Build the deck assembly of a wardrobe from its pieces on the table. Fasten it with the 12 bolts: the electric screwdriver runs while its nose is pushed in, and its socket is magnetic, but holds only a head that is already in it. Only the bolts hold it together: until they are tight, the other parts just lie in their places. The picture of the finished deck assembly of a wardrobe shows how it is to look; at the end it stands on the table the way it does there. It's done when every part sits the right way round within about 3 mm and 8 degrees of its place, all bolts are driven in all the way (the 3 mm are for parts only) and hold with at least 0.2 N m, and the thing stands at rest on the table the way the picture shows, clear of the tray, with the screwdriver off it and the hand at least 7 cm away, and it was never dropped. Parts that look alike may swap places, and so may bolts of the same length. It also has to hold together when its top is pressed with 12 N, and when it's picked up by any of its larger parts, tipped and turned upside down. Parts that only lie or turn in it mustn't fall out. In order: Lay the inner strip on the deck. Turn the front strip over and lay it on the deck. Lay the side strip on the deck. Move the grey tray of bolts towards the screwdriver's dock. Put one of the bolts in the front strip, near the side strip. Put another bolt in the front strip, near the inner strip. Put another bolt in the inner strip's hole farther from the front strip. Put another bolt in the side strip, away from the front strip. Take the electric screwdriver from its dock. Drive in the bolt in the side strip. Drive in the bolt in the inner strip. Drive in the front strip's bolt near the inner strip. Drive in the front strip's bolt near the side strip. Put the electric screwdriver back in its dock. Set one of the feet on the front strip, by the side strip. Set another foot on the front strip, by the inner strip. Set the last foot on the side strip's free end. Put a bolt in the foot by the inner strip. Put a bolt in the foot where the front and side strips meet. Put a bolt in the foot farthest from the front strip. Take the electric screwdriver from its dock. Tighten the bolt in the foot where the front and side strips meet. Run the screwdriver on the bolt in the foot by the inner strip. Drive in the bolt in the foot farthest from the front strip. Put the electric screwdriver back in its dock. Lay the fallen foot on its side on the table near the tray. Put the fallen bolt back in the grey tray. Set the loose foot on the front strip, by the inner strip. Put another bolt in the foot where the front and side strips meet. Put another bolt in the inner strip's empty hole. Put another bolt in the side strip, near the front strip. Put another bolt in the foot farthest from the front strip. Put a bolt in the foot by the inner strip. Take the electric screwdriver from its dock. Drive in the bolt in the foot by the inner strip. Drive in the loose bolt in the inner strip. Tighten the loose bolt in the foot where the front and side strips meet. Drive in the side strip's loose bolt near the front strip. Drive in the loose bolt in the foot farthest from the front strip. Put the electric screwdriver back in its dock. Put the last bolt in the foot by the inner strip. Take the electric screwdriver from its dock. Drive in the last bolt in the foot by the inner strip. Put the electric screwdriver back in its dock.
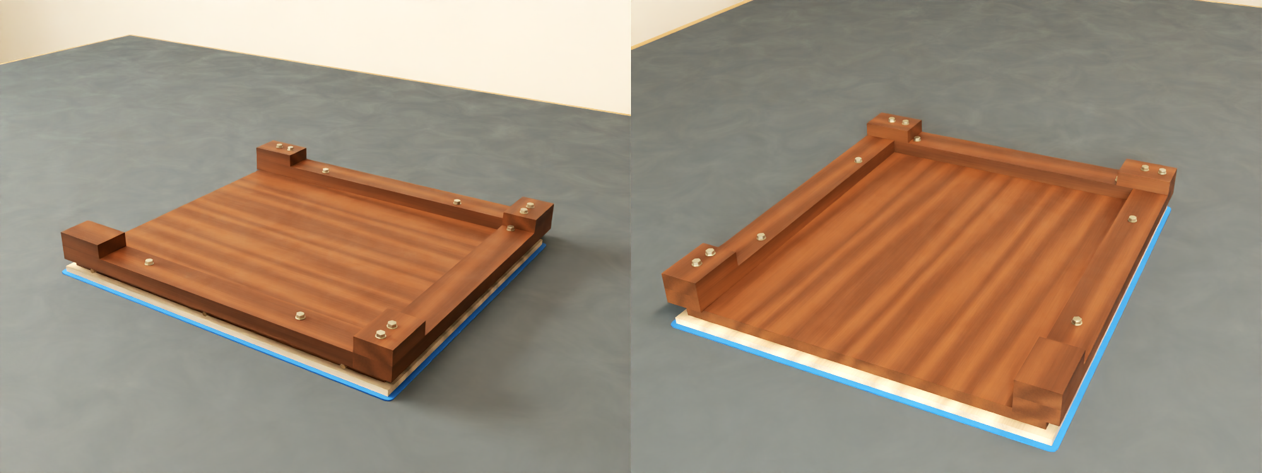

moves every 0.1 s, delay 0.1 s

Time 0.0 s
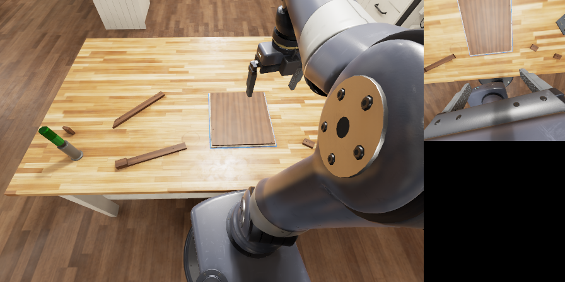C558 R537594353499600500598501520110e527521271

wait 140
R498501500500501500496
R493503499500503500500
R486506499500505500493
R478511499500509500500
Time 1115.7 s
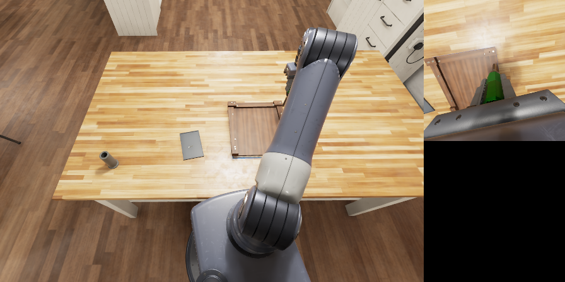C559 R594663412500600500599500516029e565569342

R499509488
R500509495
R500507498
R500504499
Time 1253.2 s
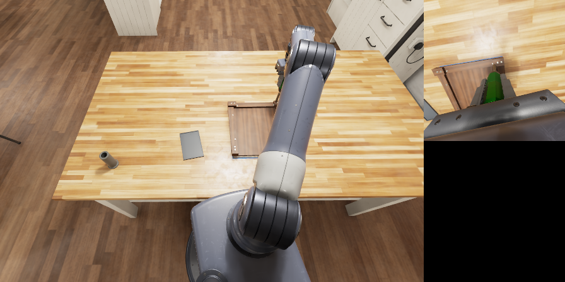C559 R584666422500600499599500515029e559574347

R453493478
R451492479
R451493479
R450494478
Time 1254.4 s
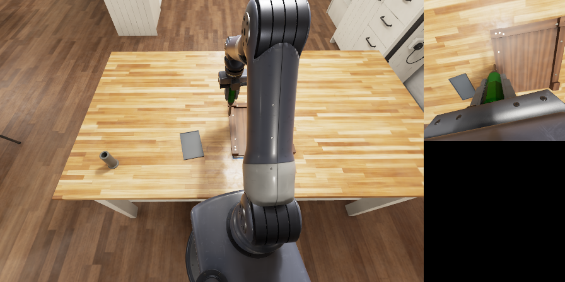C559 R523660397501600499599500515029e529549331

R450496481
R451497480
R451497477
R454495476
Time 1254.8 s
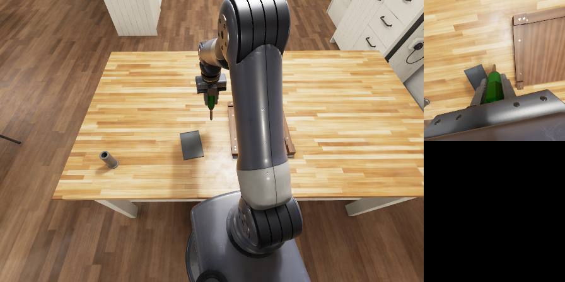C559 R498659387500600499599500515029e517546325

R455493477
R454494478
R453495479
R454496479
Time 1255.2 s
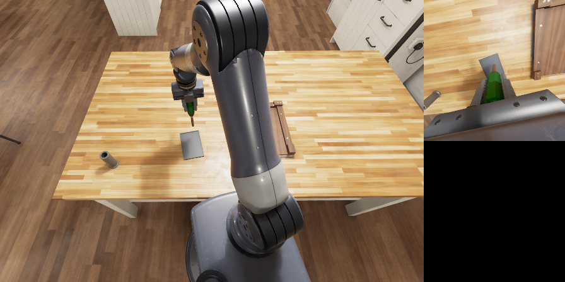C559 R481657379500600499599500515029e510545321

R454495478
R453495478
R452495480
R452496481
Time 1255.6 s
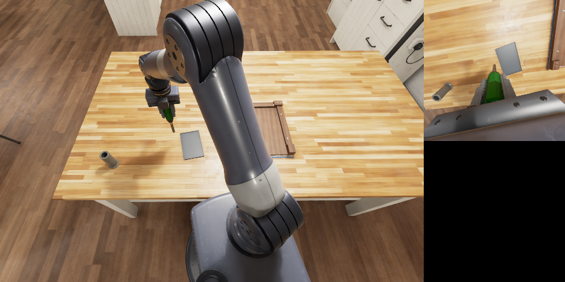C559 R457655368501600499599500515029e498546315

R453496480
R454495479501500501500
R453494479
R452494478
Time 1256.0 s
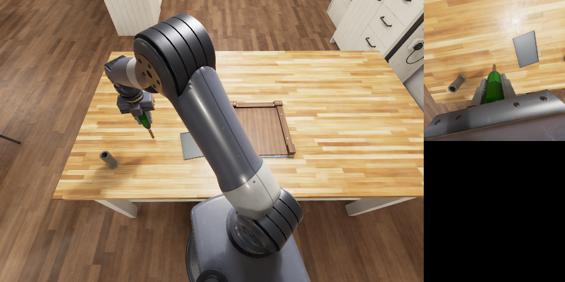C559 R436654360500600499599500515029e488551312

R453494479
R453494479
R455494479
R456494479
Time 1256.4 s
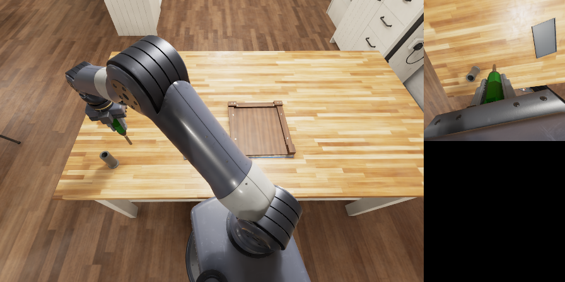C559 R417652352500600499599500515029e479556309

R456493481
R462494485
R473496489
R484498492
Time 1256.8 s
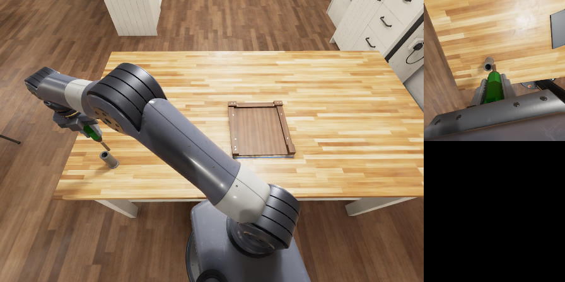C559 R397650343501600499599500515029e468567306

R493499496
hold
hold
hold
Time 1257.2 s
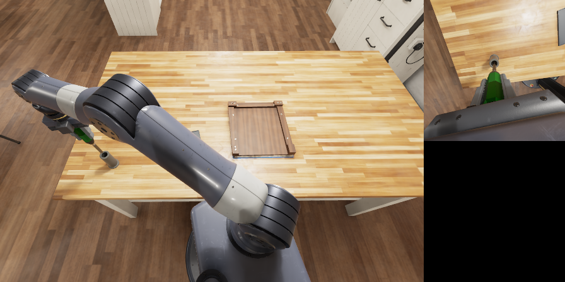C559 R394650342500600499599500515029e466569305

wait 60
R501502499
R501506499
R501513499
R501518499
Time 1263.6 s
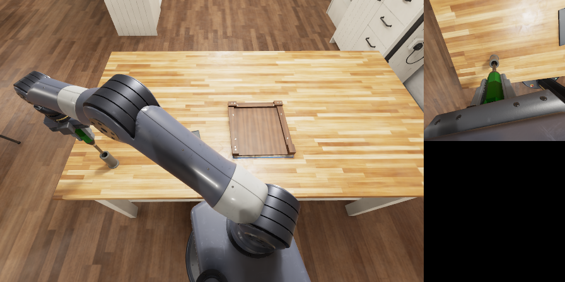C559 R394652342500600499599500515029e466569305

R500522499
R500525499
R501527500
R501527500
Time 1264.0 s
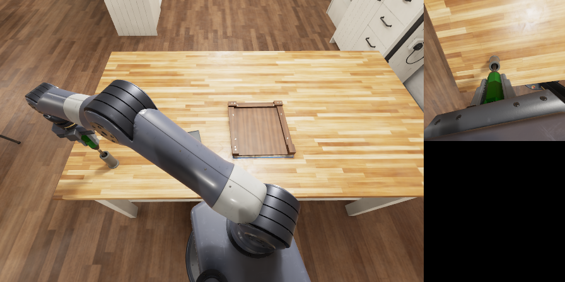C559 R393664342500600499599500515029e463575307

R501524500
R500521499
R500514499
R501509499
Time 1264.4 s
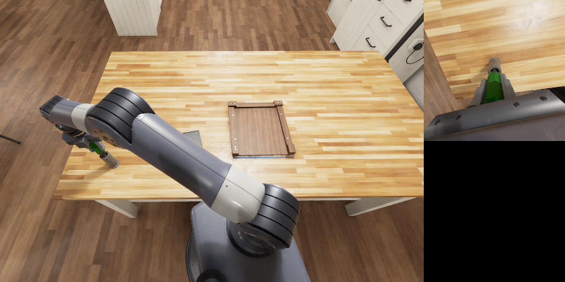C559 R393674342500600499599500515029e462579307

R501505500
R500502500499500501500
hold
hold
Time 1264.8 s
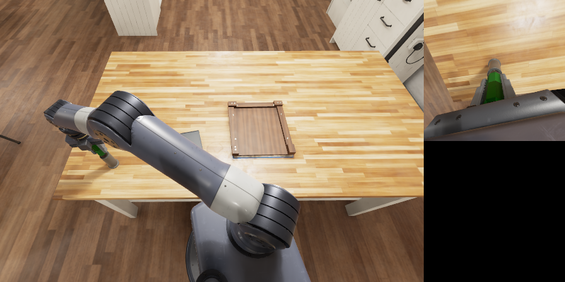C559 R393677342500600499599500515029e461581308

hold
hold
hold
R500500500501500501520
hold
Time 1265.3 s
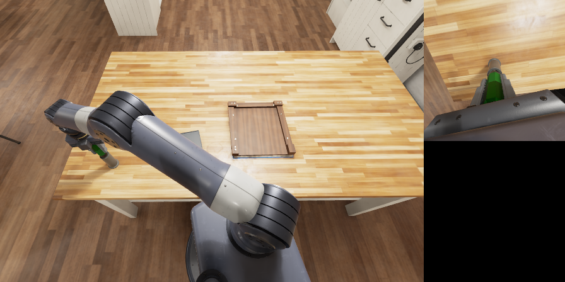C559 R393677342500600498599500515030e461581308

hold
hold
hold
hold
hold
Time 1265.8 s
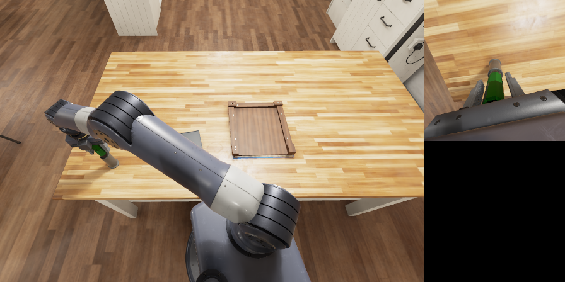C559 R393677342500600499599500515049e461581308

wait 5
R500495499
R500490499
R501482499
R503475499
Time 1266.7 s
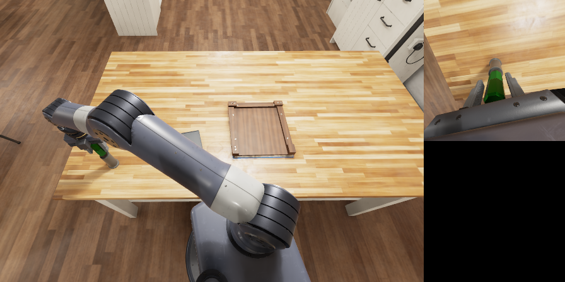C559 R393675342500600499599500515049e461580308

R504470499
R503468500
R502469499
R500472499
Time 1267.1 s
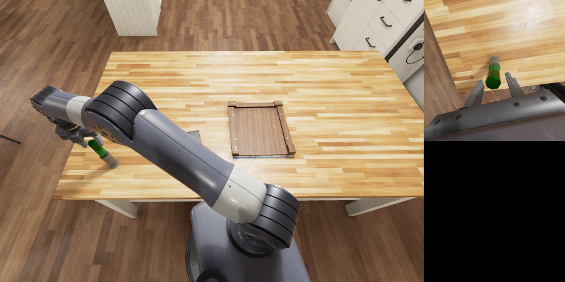C559 R394660342500600499599501515049e465572306

R500479499
R501487500
R502493500
hold
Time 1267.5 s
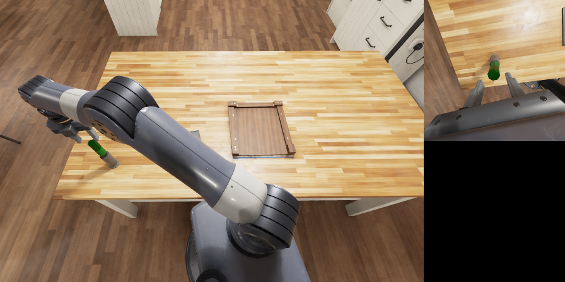C559 R393654342500600499599501515049e466570306

hold
hold
hold
hold
